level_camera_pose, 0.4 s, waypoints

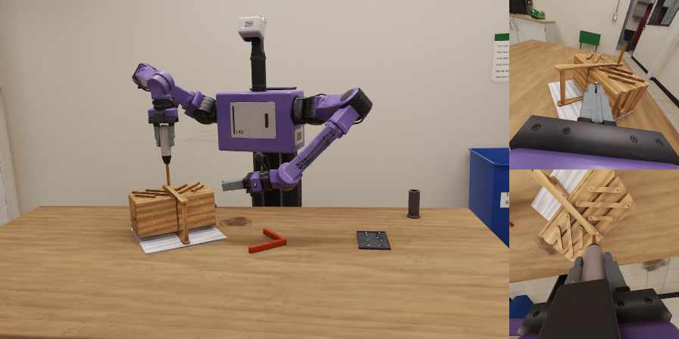R -328 254 1647, 0 100 -1, -99 0 15, 35. L -110 388 1522, -98 15 14, 15 0 99, 2. Base. Camera 1324, -1 21 98, 100 4 0
R418563662500600499401500515035 L472597630402515514515500599002 B500500500

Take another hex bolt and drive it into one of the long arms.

R419554661500600500401500515001 L472597630402515514515500599000
